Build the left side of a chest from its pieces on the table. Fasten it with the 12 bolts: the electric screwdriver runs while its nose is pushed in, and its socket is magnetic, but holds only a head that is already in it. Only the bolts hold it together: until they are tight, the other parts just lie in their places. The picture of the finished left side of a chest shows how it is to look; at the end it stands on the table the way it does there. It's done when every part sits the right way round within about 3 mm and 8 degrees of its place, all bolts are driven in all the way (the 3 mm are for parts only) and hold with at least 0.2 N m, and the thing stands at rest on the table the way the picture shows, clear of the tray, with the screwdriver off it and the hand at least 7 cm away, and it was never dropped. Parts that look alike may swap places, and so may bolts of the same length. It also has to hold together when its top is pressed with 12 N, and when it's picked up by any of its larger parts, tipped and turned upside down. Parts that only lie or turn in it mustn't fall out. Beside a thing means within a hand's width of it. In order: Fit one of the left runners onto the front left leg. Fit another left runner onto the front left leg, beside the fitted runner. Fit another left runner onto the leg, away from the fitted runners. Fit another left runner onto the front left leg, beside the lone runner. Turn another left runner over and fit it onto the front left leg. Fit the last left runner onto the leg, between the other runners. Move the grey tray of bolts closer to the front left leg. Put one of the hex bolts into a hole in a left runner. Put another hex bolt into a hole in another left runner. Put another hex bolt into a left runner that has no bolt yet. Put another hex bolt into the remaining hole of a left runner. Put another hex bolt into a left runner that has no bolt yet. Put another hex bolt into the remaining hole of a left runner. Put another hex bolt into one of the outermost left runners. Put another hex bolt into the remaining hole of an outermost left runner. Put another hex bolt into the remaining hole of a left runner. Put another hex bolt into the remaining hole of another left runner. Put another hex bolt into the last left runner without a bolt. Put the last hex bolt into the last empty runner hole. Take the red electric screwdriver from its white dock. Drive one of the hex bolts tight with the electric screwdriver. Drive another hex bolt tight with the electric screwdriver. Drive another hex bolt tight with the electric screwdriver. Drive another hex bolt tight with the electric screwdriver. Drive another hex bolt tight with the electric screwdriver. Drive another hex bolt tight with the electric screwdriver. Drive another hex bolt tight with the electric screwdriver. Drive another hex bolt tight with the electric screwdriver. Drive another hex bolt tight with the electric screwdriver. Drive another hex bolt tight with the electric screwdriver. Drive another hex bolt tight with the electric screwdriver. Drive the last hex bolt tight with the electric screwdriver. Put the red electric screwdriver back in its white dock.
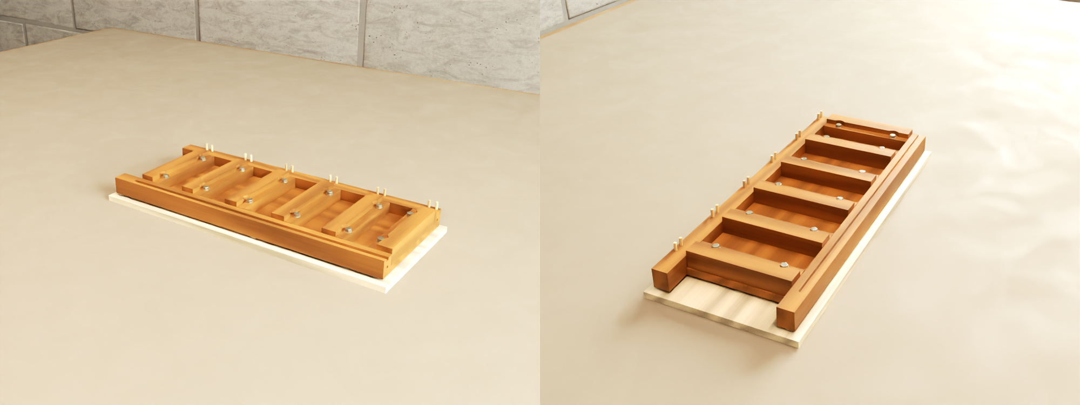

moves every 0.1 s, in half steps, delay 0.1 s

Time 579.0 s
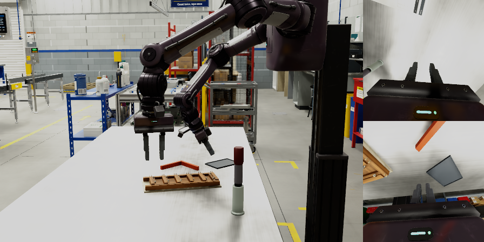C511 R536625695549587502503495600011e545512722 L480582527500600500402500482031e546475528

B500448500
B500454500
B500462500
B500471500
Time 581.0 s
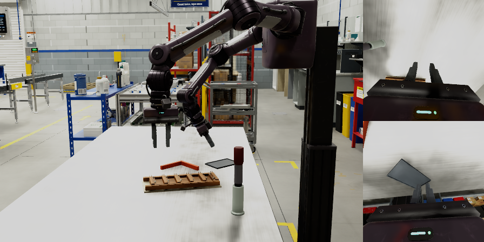C511 R538625728549587502503495600011e548512755 L483582560500600500402500482031e549475560

hold
hold
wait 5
L507496504
R504496502 L513494504500496500500
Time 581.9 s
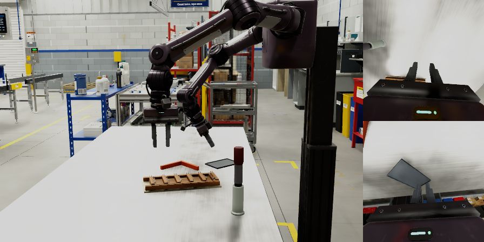C511 R538625728549587502503495600011e548512755 L483582560500600500402500482031e549475561

R504490502 L525492508500492500500e515506487
R502484501e497494501 L541492507500486500500
R501482498497498501500 L557490510500480500535e544510464
R498480490492496503500 L572488513499476502500
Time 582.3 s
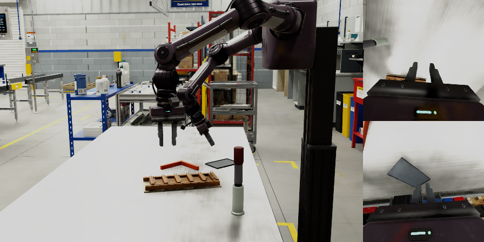C511 R538623728549587502503496600011e548511756 L489581561500600500404500474031e554475556

R496484480486492506500 L585490513500472500500
R491486469479486512500 L589488519500470500500
R488494456471480515500 L592492521500470500500
R482498445462474519500 L592494521500470500500
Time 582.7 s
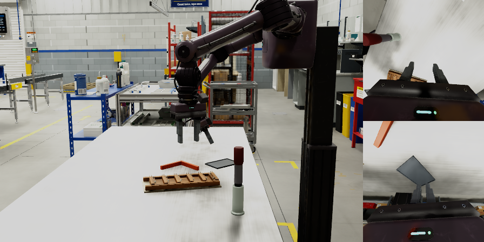C511 R536620722543590495494508599011e548508760 L508579564500600499412499453056e570477546

R478502436458472522489 L591496520501468498500
R477504433458472526500 L591500518501468498500
R475506432459470529500 L594502517500470500500
R475506432458470531500 L591502518500470500500
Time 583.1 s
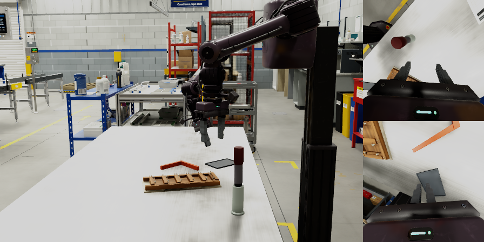C511 R531621707530592475469534589011e551508764 L528579568500600499426500433066e588480541

R478506431460470532500 L581504517500472500500
R477508433463470535500 L565504514500478500500
R475510432464472538500 L551504509501484498500
R475512432464474538500 L535504506501488498500
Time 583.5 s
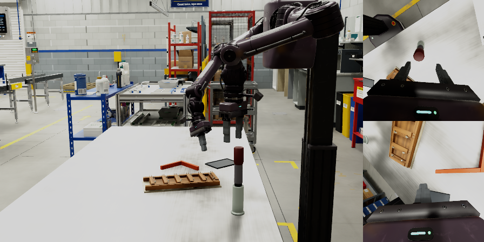C511 R525623692515587454439545565000e553511765 L544580571500600500440499420066e605483540

R478512431465474541500 L522502506500494500500
R478510431467474544500 L512500503500498500500
R477510433469476545500 L505498503
R477512438471478546500
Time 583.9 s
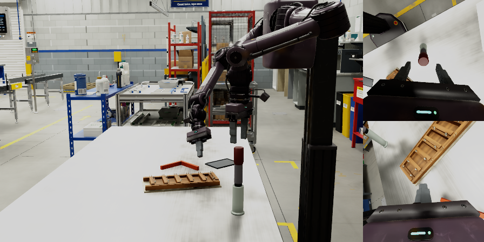C511 R520625678502577437418538543000e555517762 L548580571500600500443500418066e609483541

R478514440474480545500
R480518446475482541500
R484518455479486534500
R492516467485492526500
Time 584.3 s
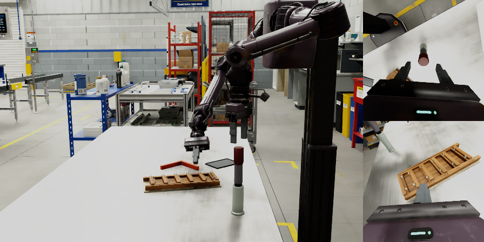C511 R513629663490560421403511521000e557526753 L548580571500600500443500418066e609483541

R495514478490494520500
R499512488495496511500
R500508496
hold
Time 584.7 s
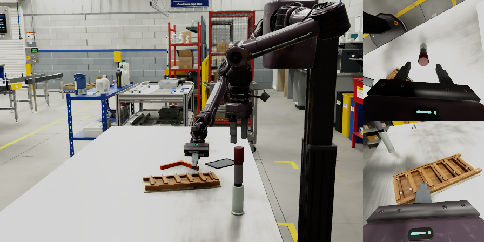C511 R512632658487553416401500516000e559532746 L548580571500600500443500418066e609483541

hold
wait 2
R504498502499500502500
hold
hold
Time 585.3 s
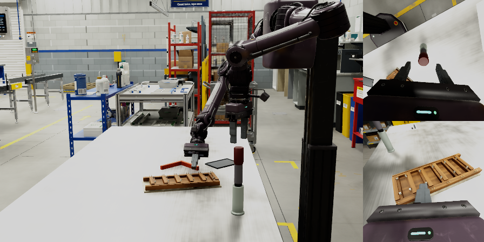C511 R512632658486553416401500516000e560532745 L548580571500600500443500418066e609483541

hold
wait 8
R502504501 L502504501
R502510501 L503510499
R502514501499502502500 L504522500
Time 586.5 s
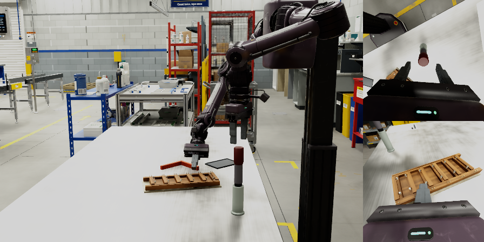C511 R512633658486553416401500516000e560533744 L548581571500600500443500418066e609483541

R501516503 L504534500
R502514501 L503544499
R502512501 L502550501e460490496
R502508501 L504552502
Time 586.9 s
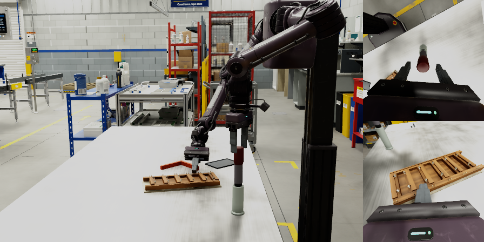C511 R512637658485553416401499517000e562535741 L548590571500600500443500418066e605483540

R501506503 L504548502
L499538502
R505508504 L499530502
L501522503
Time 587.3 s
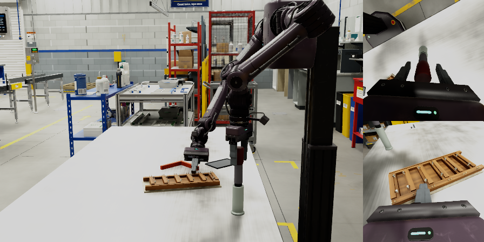C511 R512637658485552416401499517000e562536739 L548600571500600500443500418066e597482540

L502512501500500500460
L502504501500498500460
L503500504500498500460
hold
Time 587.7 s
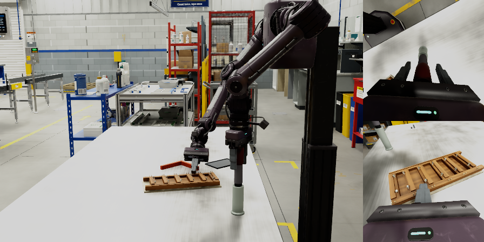C511 R511637658485551416401499517000e562536739 L548603571500600500444500417066e594482540

hold
L502498501500500500460
L502498501500500500462
hold
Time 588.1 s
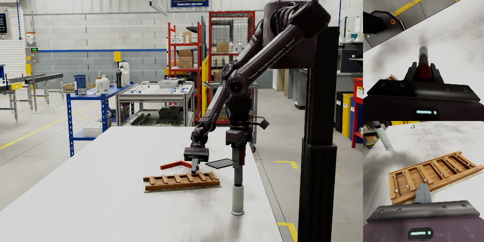C511 R512637658485551416401499517000e562536739 L548603571501600500444500417035e594482540

hold
hold
hold
hold
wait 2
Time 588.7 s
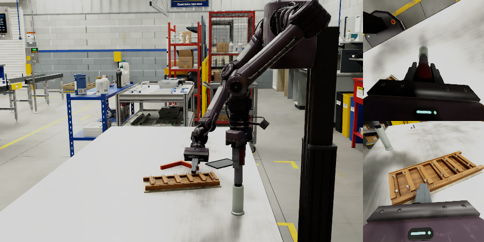C511 R512637658485551416401499517000e562536739 L548603571501600500444501417035e594482540

hold
hold
hold
hold
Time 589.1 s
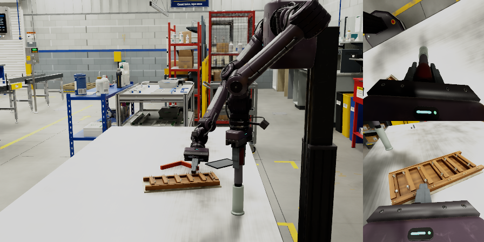C511 R512637658485551416401499517000e562536739 L548603571501600500444501417035e594482540

hold
hold
hold
hold
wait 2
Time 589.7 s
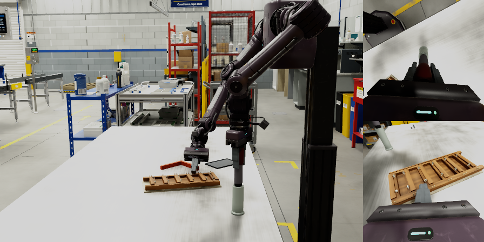C511 R512637658485551416401499517000e562536739 L548603571501600500444501417035e594482540

hold
hold
hold
hold
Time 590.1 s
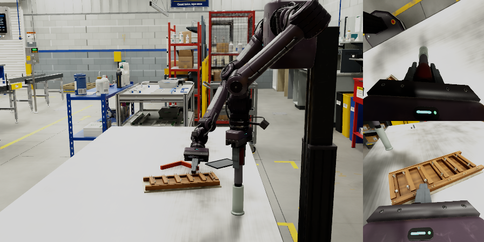C511 R512637658485551416401499517000e562536739 L548603571501600500444501417035e594482540

hold
hold
hold
hold
hold
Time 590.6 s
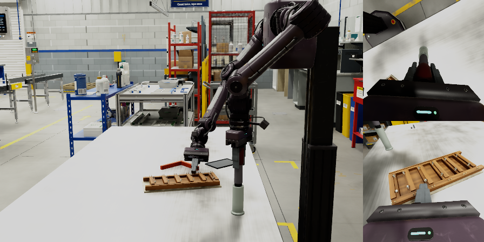C511 R512637658485551416401499517000e562536739 L548603571501600500444501417035e594482540

hold
hold
hold
hold
hold
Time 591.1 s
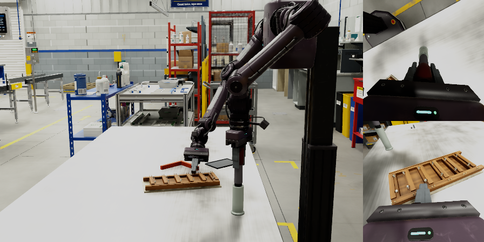C511 R512637658485551416401499517000e562536739 L548603571501600500444501417035e594482540

hold
hold
hold
hold
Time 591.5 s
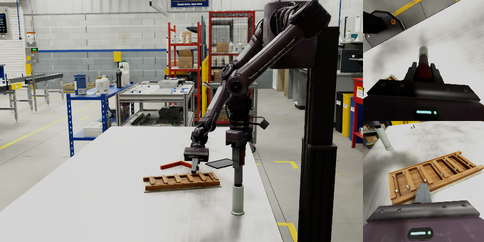C511 R512637658485551416401499517000e562536739 L548603571501600500444501417035e594482540

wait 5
L502496501
L502490501
L501478503
L501466503
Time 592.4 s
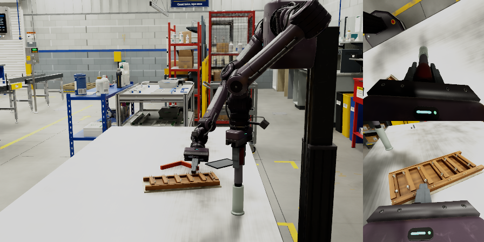C511 R511637658485551416401499517000e562536739 L548602571501600500444500417035e595482540

L501454503
L503444504e530488499
Re500500491 L501438503
L501436503e530494501
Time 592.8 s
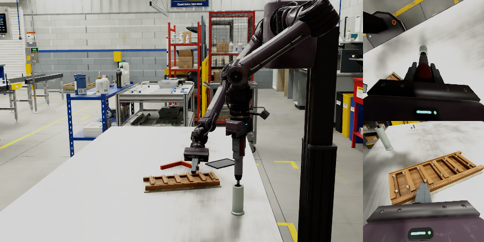C511 R511637658485551416401499517000e563536738 L549593571500600500444500417035e601481540

Re499504497 L503436504
L500434504e521496502
L499440511
L496450522
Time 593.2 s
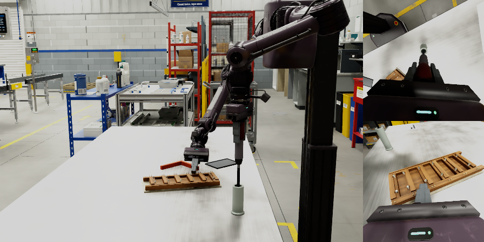C511 R512637658485551416401499517000e562536738 L548579571500600500444500417035e609480541

L491464536
L487476549
L485488564
L483498576
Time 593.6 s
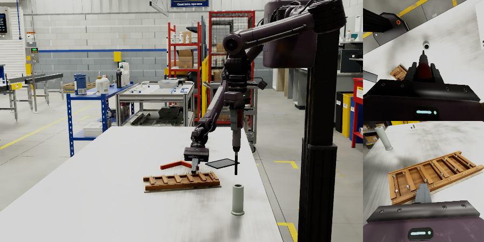C511 R512637658485551416401499517000e562536738 L547571578500600500444500417035e605480540

L483506581
L484510583
L483514585
L483516585
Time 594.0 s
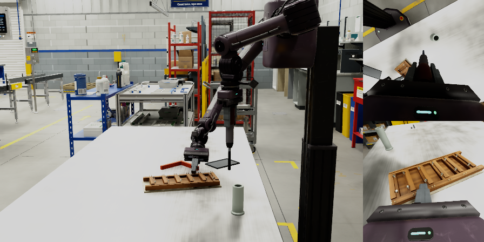C511 R512637658485551416401499517000e562536738 L543572595501600500444500417035e586480542

L483516585
L484516583
L485516582
L484520583e412514562
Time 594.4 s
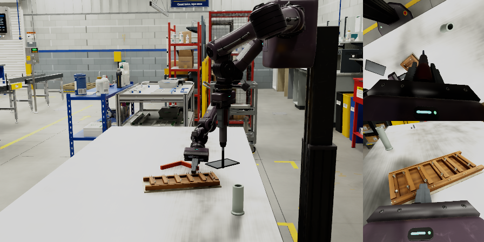C511 R511637658485551416401499517000e562536738 L539577614501600500444500417035e563484550

Re498504499 L483522581
L484524574
L486526565
L490528553e459516551
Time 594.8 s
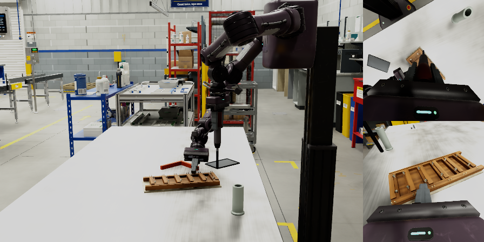C511 R511637658485551415401499517000e562536739 L535582630501600500444500417035e546488564

L494528539
L497526525
L498520513
L500514504
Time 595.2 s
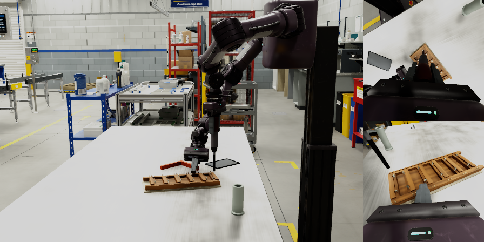C511 R511637658485551416401499517000e562536739 L533589641501600500444500417035e539492573

L502508501
hold
hold
hold
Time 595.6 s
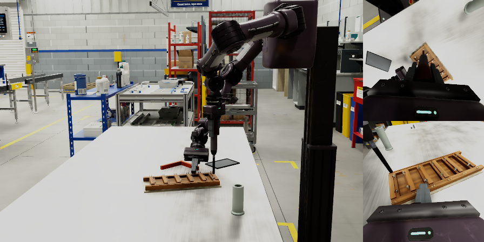C511 R511637658485551416401499517000e562536739 L533592641500600500444500417035e539494574

hold
hold
hold
hold
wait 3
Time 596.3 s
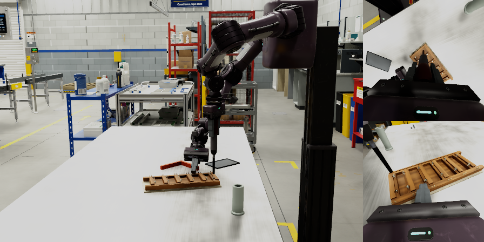C511 R511637658485551416401499517000e562536739 L533592641500600500444500417035e539493574

hold
hold
hold
L502498501
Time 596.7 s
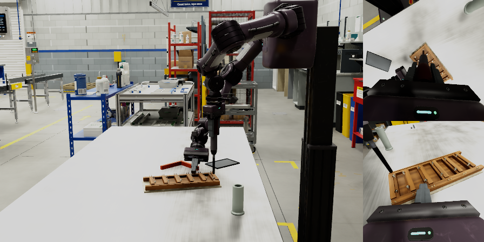C511 R511637658485551416401499517000e562536739 L533592641500600500444500417035e539493574

L502506501
L502514501
hold
L501500503
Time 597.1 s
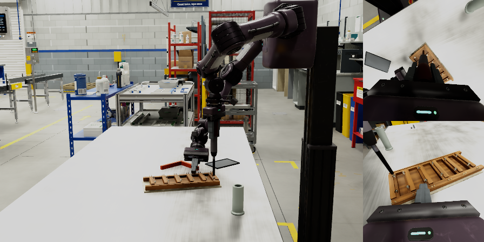C511 R511637658485551416401499517000e562536739 L533594641501600500444500417035e539494574

hold
hold
hold
L502500501
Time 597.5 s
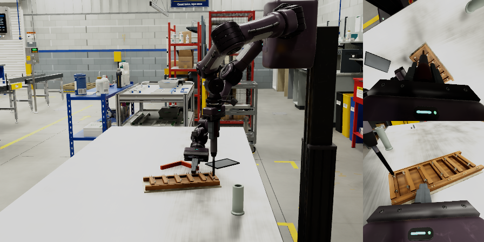C511 R511637658485551416401499517000e562536739 L532594641500600500444500417035e539495575

L502504501
L502508501
L500510500
L500512500
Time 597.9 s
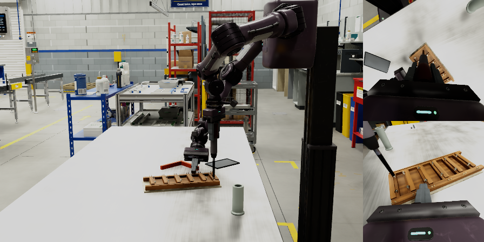C511 R511637658485551416401499517000e562536739 L532596641501600500444500417035e539495575

L502512501
hold
L501510498
hold
